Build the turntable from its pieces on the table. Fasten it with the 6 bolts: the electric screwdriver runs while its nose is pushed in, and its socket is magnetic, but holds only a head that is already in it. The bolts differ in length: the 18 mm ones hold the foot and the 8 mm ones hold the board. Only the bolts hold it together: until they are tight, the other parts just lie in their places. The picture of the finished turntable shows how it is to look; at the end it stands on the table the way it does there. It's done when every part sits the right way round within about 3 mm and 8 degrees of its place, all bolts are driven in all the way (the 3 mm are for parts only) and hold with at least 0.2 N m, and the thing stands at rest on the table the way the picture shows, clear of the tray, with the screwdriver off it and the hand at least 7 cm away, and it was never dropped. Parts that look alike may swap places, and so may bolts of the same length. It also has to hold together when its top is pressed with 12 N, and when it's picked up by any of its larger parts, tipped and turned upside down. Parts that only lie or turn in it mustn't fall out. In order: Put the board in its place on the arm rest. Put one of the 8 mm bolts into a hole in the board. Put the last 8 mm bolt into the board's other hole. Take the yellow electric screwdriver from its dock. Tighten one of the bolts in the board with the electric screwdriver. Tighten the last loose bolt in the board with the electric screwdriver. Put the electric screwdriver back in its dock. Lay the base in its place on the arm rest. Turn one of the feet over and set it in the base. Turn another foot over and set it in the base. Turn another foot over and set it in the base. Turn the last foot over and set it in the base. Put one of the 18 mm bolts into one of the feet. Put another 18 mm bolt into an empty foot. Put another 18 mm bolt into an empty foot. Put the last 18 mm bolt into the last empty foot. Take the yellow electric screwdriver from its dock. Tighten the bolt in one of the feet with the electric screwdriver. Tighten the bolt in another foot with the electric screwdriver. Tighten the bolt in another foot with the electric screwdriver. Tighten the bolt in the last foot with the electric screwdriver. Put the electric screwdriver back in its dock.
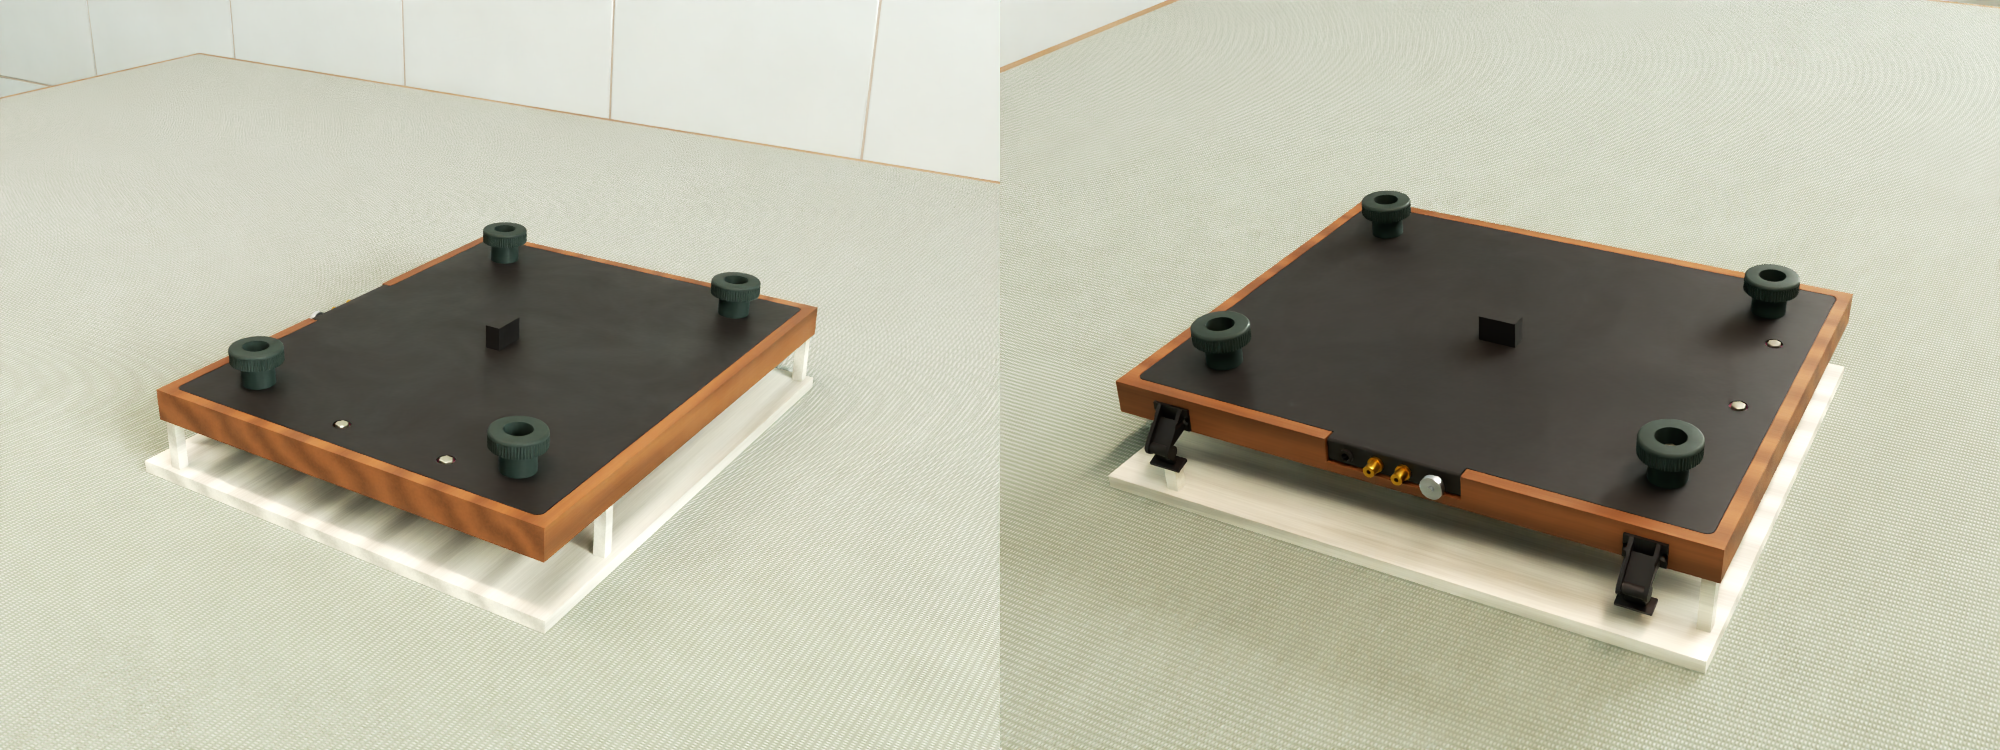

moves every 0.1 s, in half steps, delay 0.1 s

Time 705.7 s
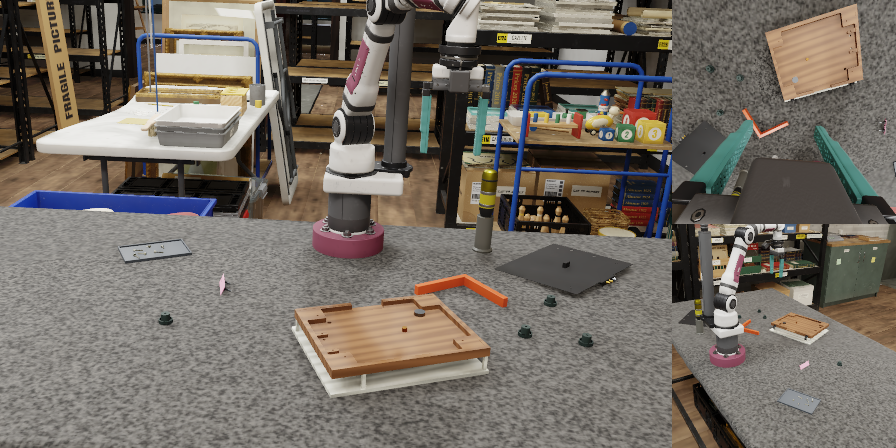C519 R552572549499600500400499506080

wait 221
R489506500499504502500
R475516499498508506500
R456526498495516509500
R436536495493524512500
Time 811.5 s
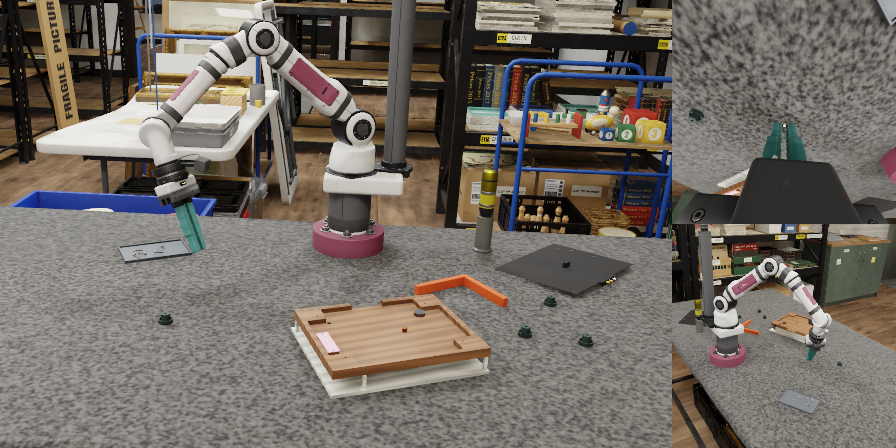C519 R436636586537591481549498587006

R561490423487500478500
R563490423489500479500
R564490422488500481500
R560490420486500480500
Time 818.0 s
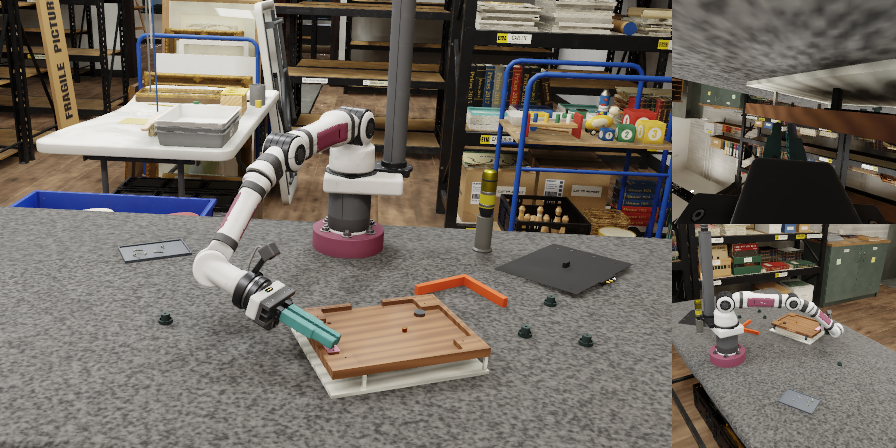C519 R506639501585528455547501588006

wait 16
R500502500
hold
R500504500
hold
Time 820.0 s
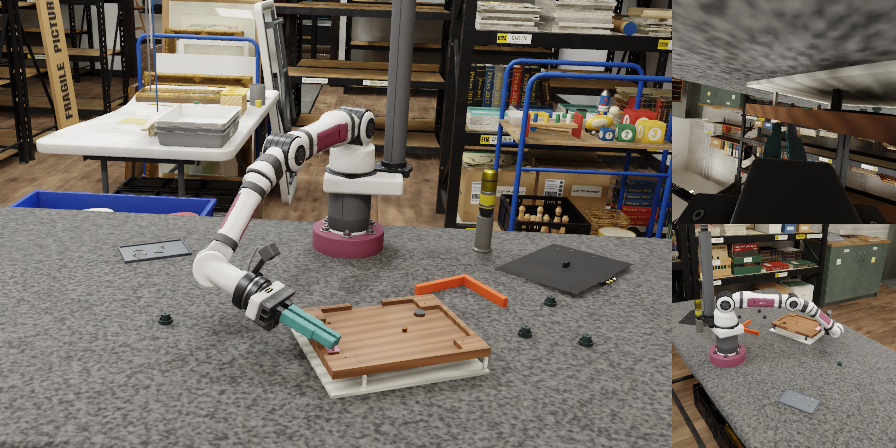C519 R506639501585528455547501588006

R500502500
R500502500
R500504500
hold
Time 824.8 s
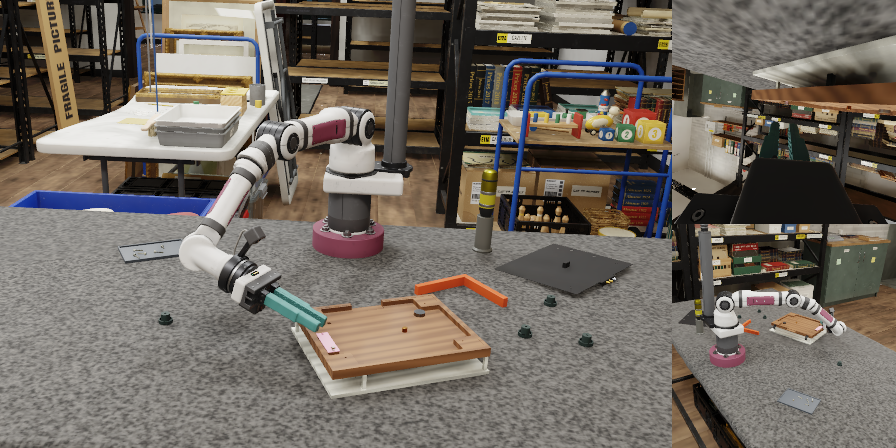C519 R499633504585527455547501588011

hold
hold
hold
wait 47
R500500500499500502500
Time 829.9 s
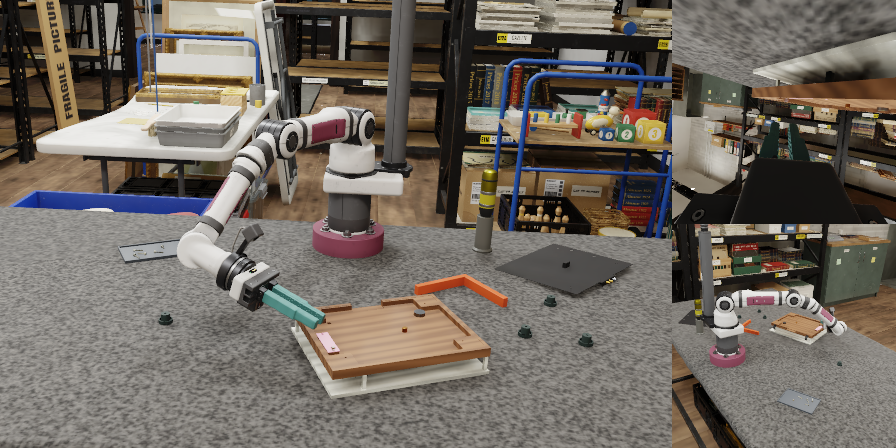C519 R499632505585527455547501588011

R492500510495498507500
R482498525491496514500
R472496541486492520500
R465496553484490526500
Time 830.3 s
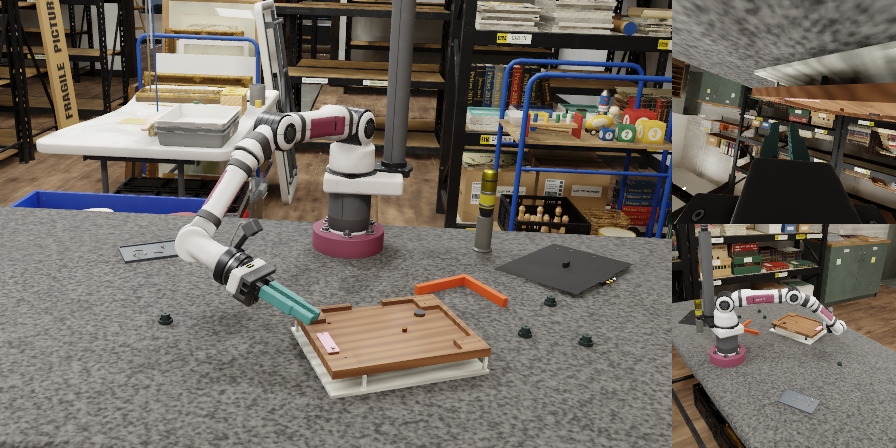C519 R496632508584531455545509589011

R463498559480488529500
R463498559480486529500
R461496558482484530500
R460496560482482530500
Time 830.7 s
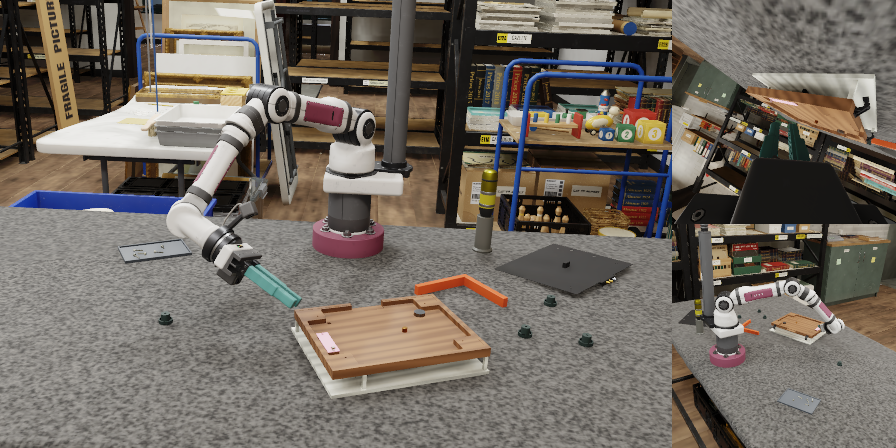C519 R487632520580542456533530589011

R462496560483482528500
R463498559483482528500
R461500558483480528500
R459502557483480528500
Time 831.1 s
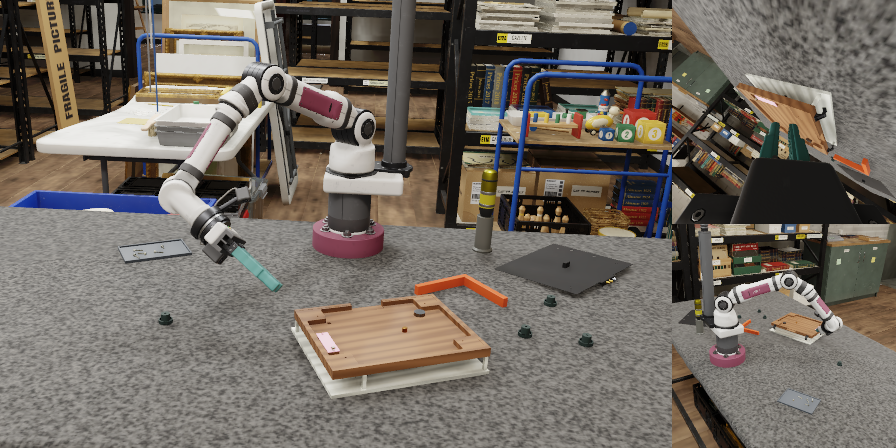C519 R478631532575552459514547587011

R459500557485478528500
R460500555485478528500
R460502555486478527500
R462502554486478527500
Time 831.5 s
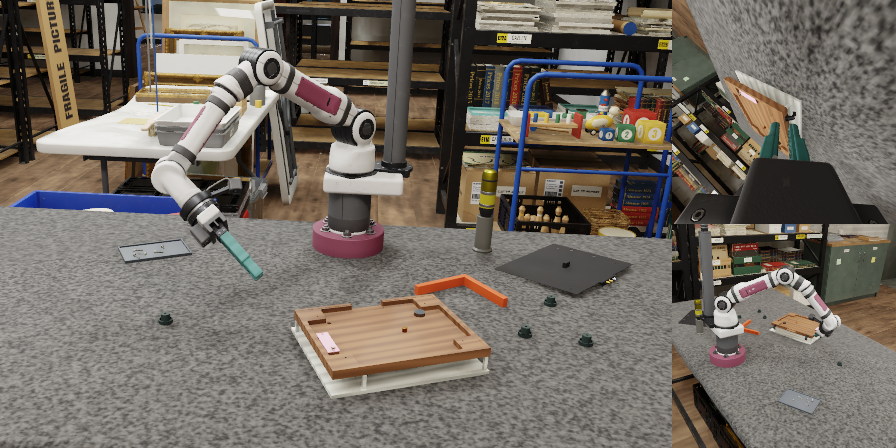C519 R469630544569562463491559580011

R466502549488478525500
R468502544490480522500
R466504545490480522500
R462504554489478524500
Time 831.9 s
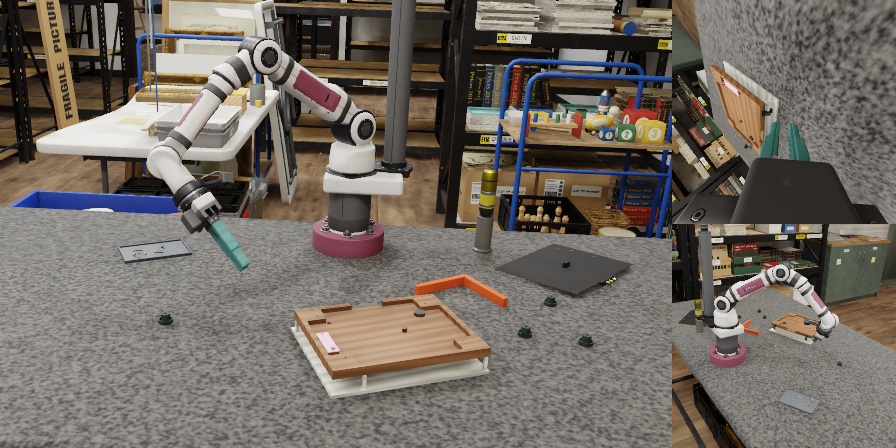C519 R461631554563570466469563571011

R461502558491476524500
R459504557491474524500
R459504557491472524500
R458504559491472524500
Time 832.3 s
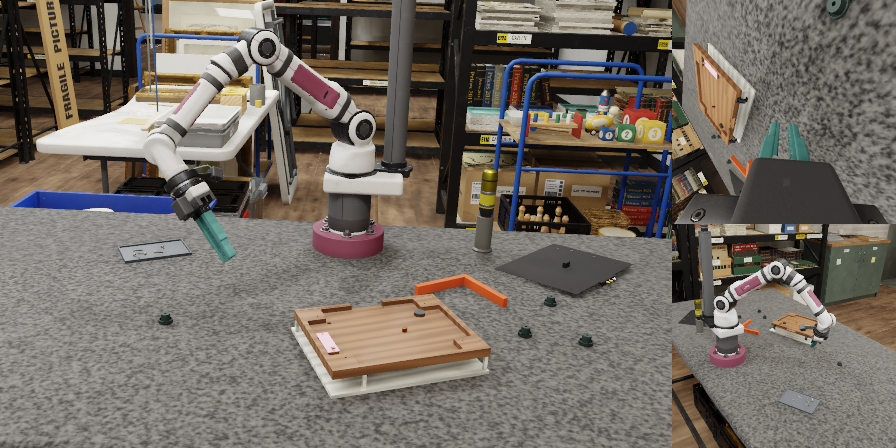C519 R452631566556578471446561558011

R459504557491472524500
R460506555491472524500
R457506556493472525500
R459506557493472523500
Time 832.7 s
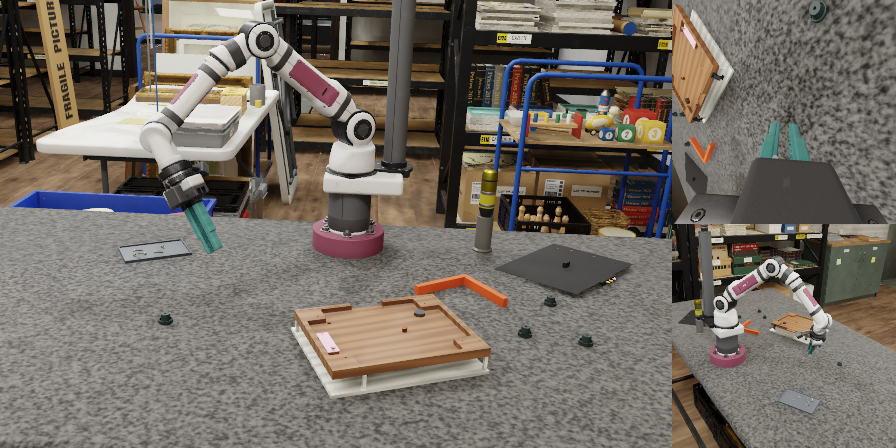C519 R443632578547585475425553540011

R460508555496470522500
R459508557496470522500
R457510556495470524500
R457510556496468522500
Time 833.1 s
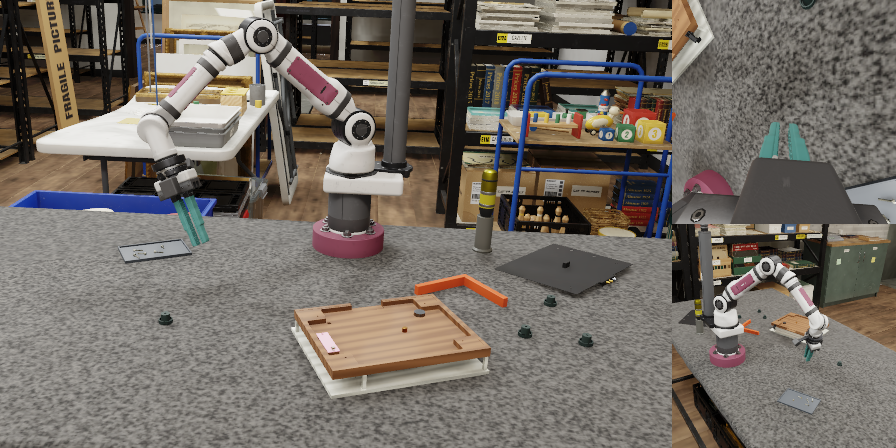C519 R434633590537590480411541520011

R459510557499468521500
R459512557499468521500
R459512557499468521500
R459510557500468522500
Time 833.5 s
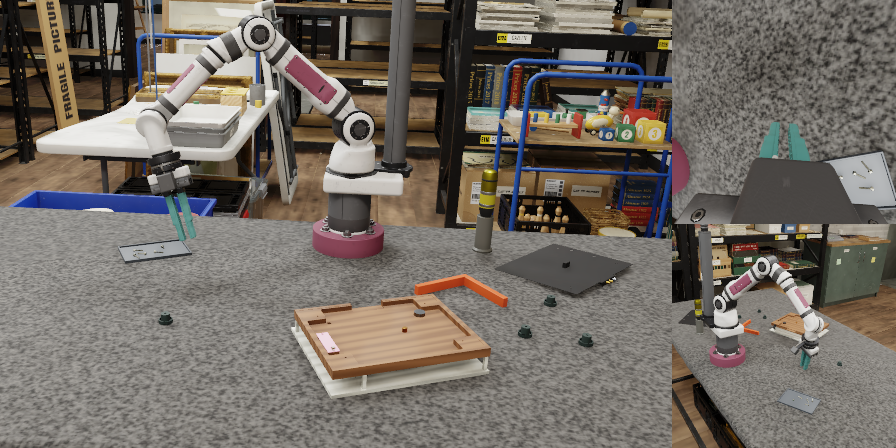C519 R426635603528595485404527496011

R459510557501468520500
R461512558501468520500
R461514558503468520500
R461514558504466519500
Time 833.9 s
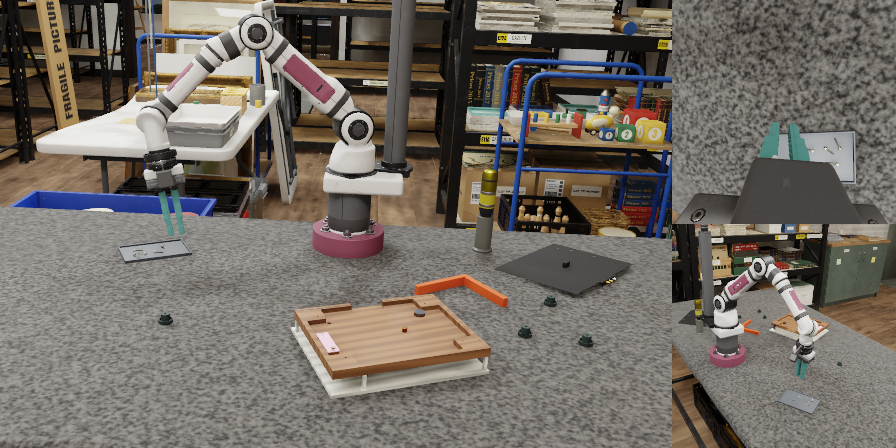C519 R418637615517598490405513473011

R459514557504466517500
R458514559504468517500
R462520556506470517500
R465528547505472515500
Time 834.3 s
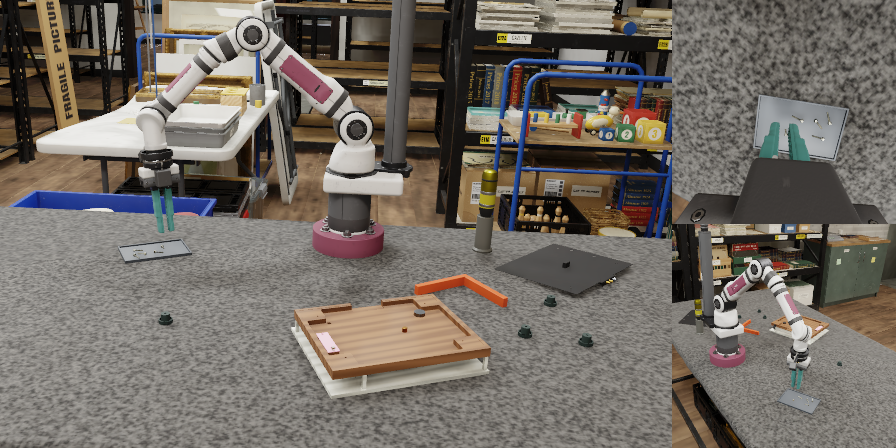C519 R409641628507600495413504451011

R476536529505482510500
R489536513502492505500
R497526503501498503500
hold
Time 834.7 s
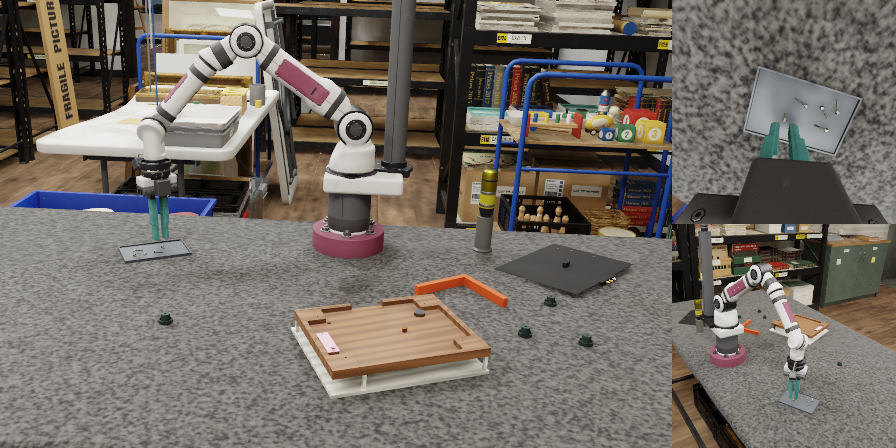C519 R406648633502600498419500441011

hold
hold
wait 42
R502504501
R502510501
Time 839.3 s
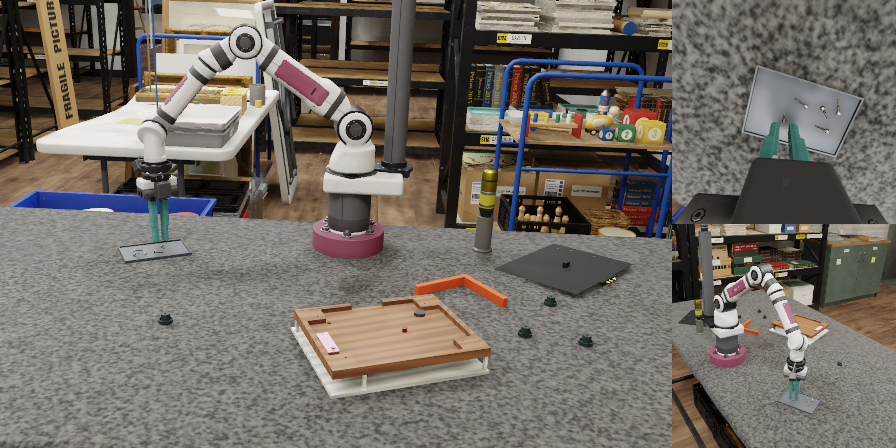C519 R405648633501600498419500441011

R502512501
R500514500
R500512500
R498510499
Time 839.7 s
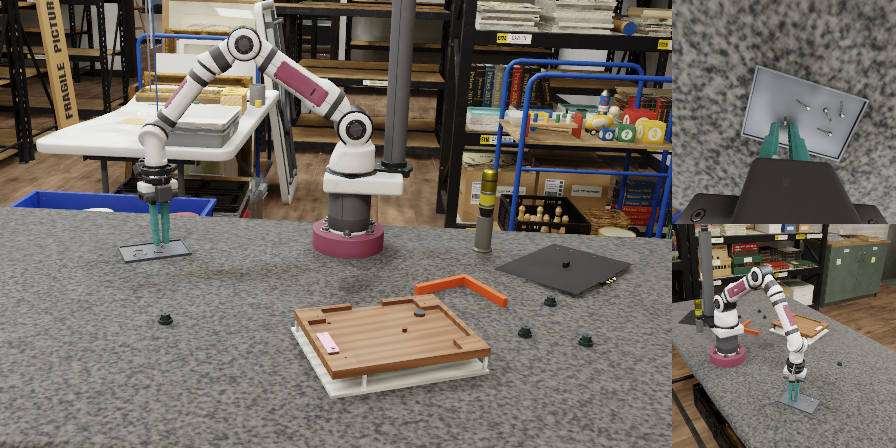C519 R406651633501600498419500441011

hold
R500502500
R500500500500500500489
hold
hold
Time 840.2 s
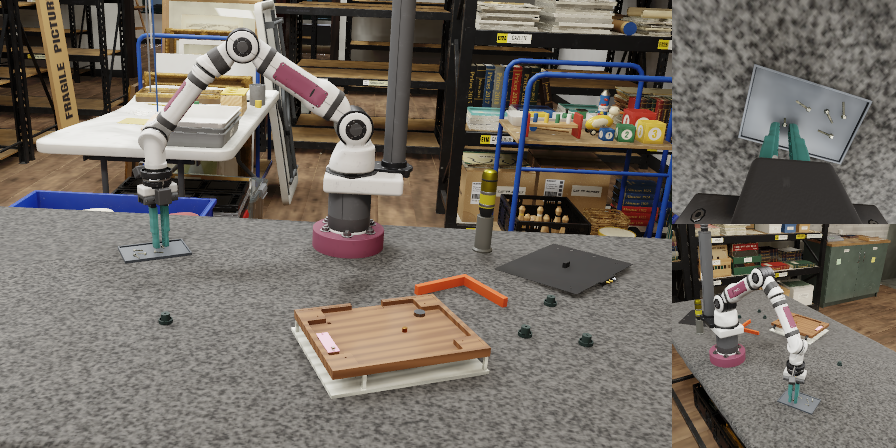C519 R406652633501600498419500441011

hold
hold
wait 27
R502494501
R503476499500502500500
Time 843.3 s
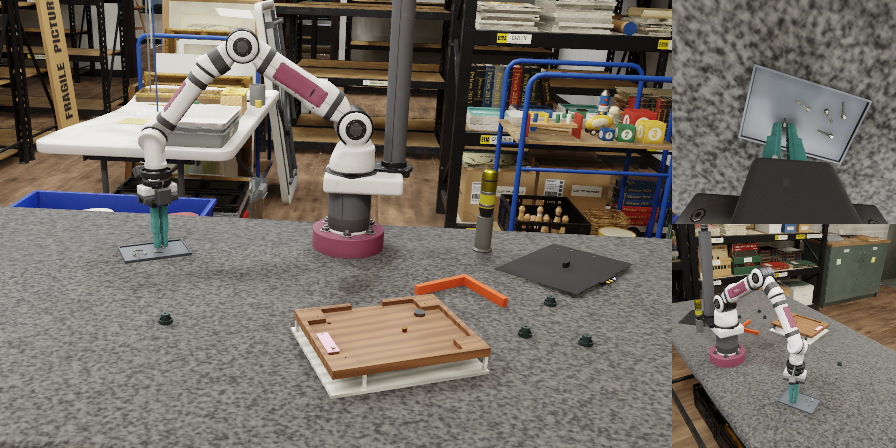C519 R406652633501600498419500441006

R508460490499506497500
R521458474499516491500
R531466458499524485500
R540476447498530482500
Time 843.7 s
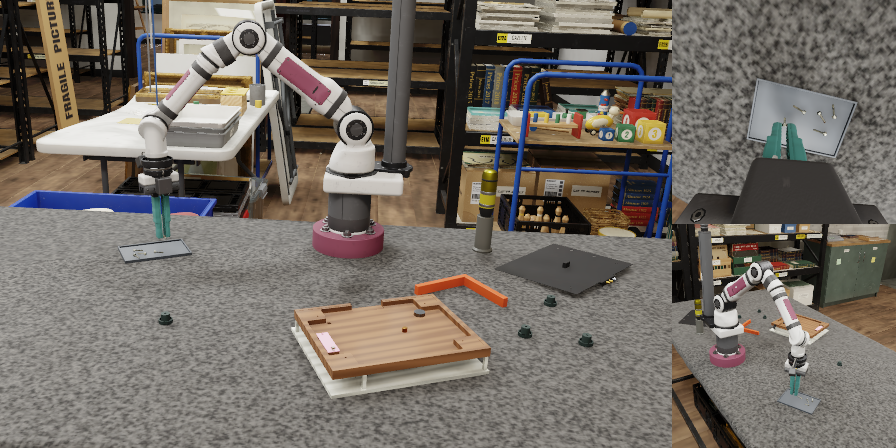C519 R409644629504600497414502448006

R545484444498532482500
R547486445499532480500
R545486444499532480500
R543486444499532480500
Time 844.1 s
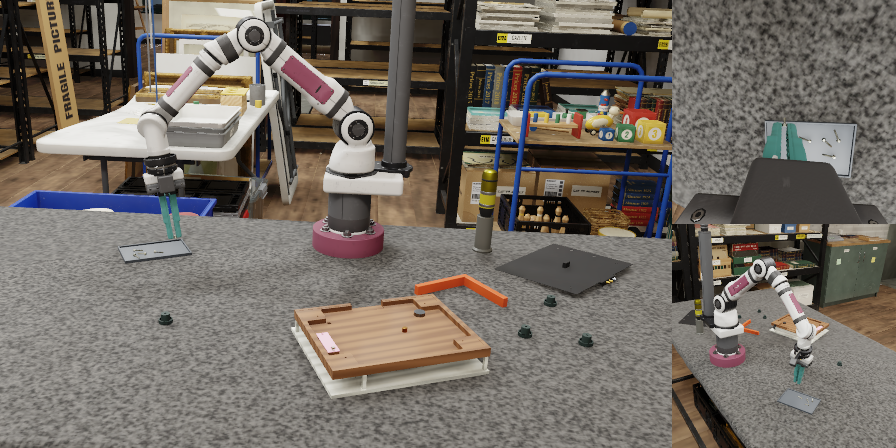C519 R418640617516599495406514470006

R545488444501532479500
R545490442503532480500
R545490444503532480500
R544488446503532480500
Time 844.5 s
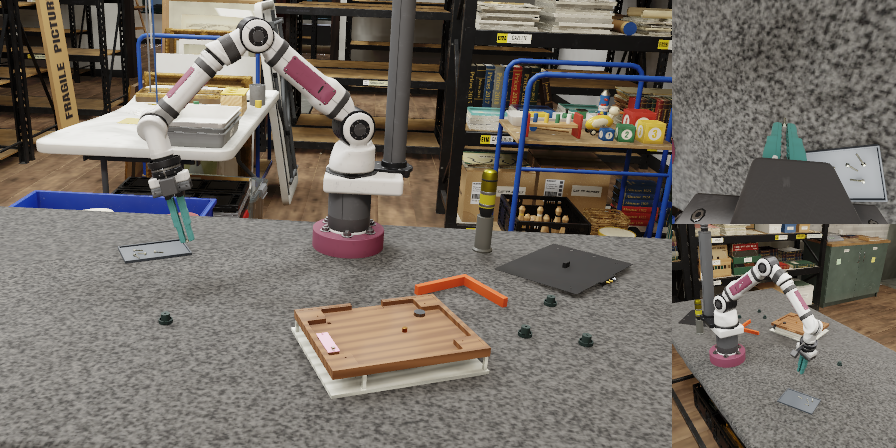C519 R427638605527596491404527493006

R544488446504532478500
R544488446506530479500
R542488445508530479500
R542488445509530478500
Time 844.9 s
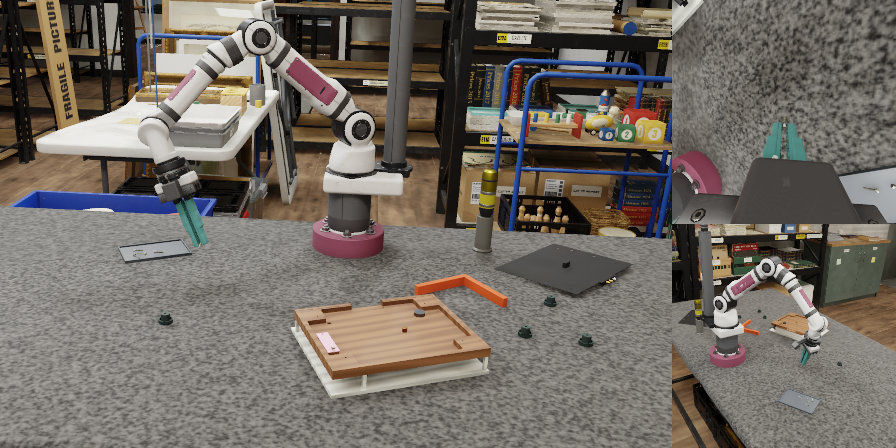C519 R436635594539591488410540517006

R542490445509530478500
R542492445509528478500
R541494443509528478500
R541494443510528478500
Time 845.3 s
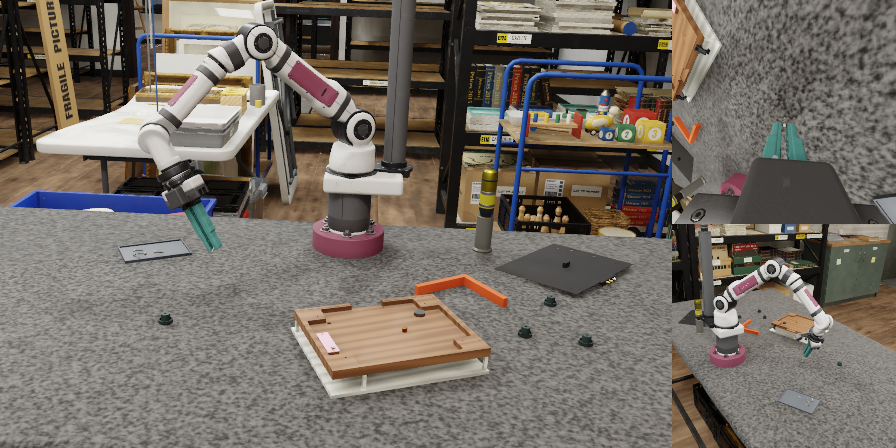C519 R445634582550586485423551539006

R541492443513528477500
R541492443513526477500
R542494441513526477500
R544494442513526477500
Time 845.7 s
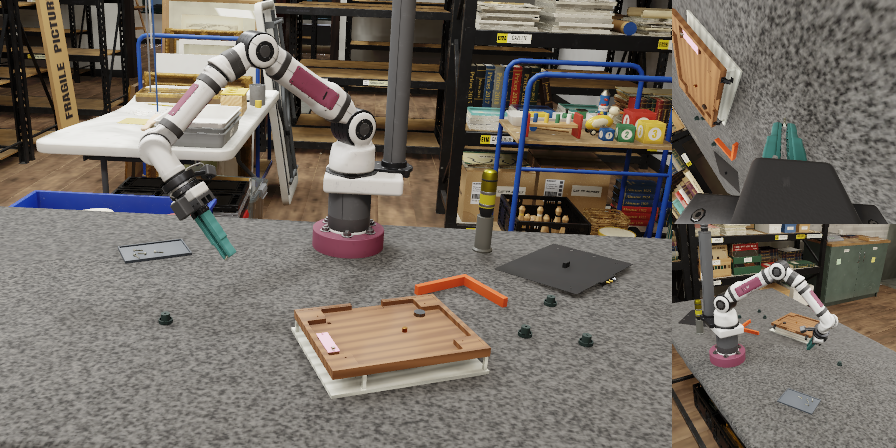C519 R454632570559579483442557558006

R543494444515526478500
R542496445516526476500
R542498445516524476500
R544496446516522476500
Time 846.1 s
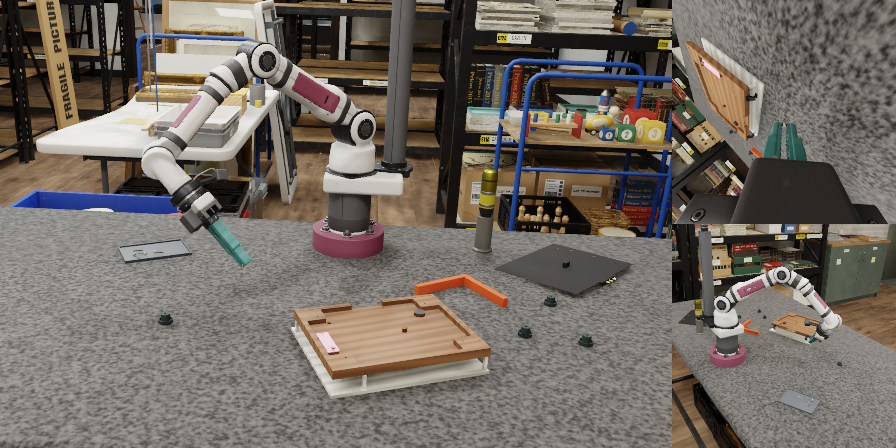C519 R463632559568570480464557574006

R543498448517522477500
R541500449517522477500
R541500447520522476500
R541500447520522476500
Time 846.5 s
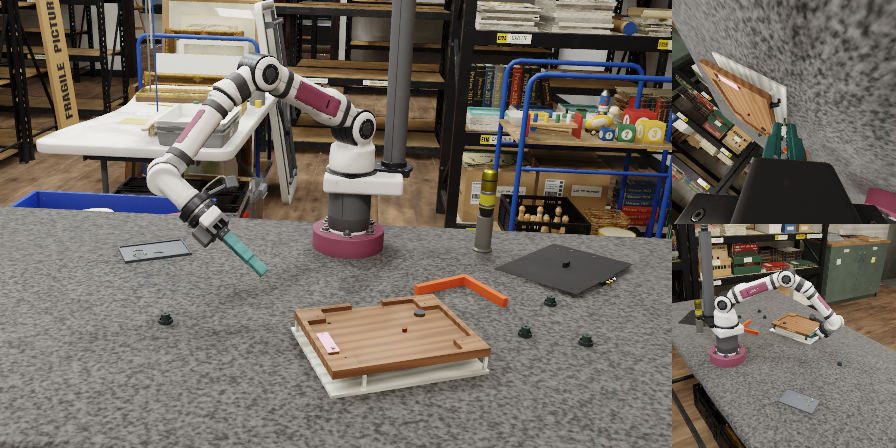C519 R473632548576561477486550586006

R541500447520520476500
R542500445520518476500
R543500444520518476500
R545500444521518474500
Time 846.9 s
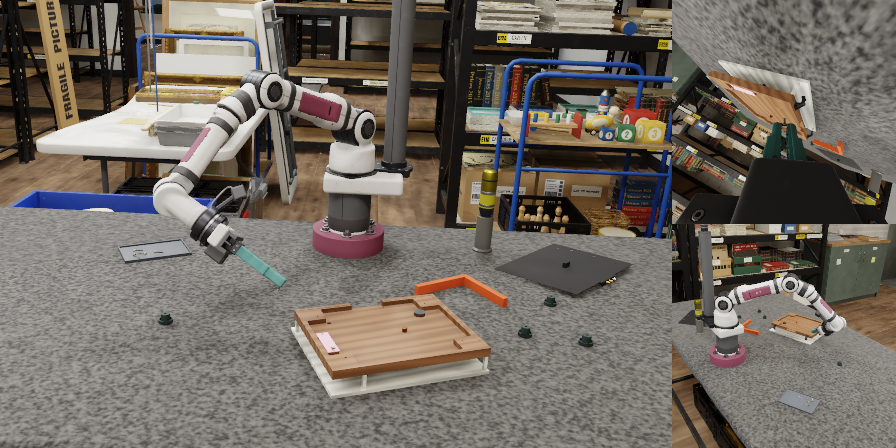C519 R482632537583551476506536593006

R544500446523518474500
R542502445523516474500
R542502445523516474500
R544502446524514475500
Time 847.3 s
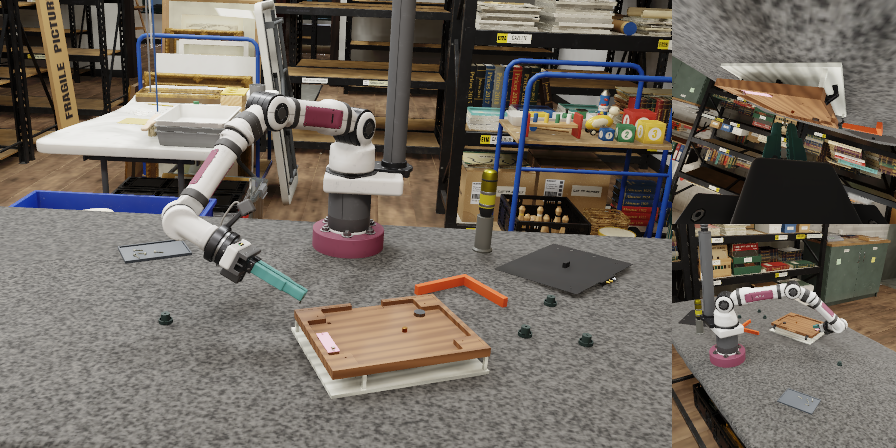C519 R493632525588539474521516596006

R540506451521512478500
R530518460515510482500
R517528472511508487500
R508532486
